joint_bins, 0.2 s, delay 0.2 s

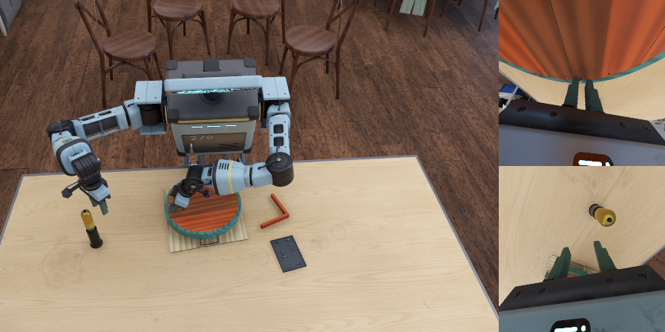R joints 116 71 -70 106 -86 107 -100, 456 -414 247, -1 0 -100, -71 -71 0, 44. L joints 115 1 -100 101 83 -52 2, 357 -178 101, -7 -48 -87, 99 -17 1, 13. Torso joints 388. Base. Camera 1505 -17 1495, -70 8 -71, 9 100 3

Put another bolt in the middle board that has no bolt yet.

128 128 128 128 128 128 128 103 126 159 129 150 118 133 134 30 128 128 128 128
